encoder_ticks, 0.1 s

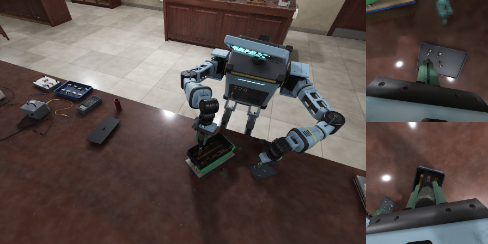R joints 126 20 -84 64 -97 92 -131, 669 -154 249, 21 -2 -98, -10 -100 0, 29. L joints 112 39 -94 88 -87 74 -95, 564 187 70, -1 -18 -98, -61 78 -14, 4. Torso joints 382. Base. Camera 1265 -17 1009, -65 -26 -72, -39 92 1
3481,2277,1088,2776,946,3099,558,29,3326,2487,981,3044,1054,2893,972,4,382,0,0,2048

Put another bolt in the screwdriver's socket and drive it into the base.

3503,2248,1096,2779,957,3124,590,19,3283,2532,1043,3049,1138,2827,998,0,382,0,0,2048
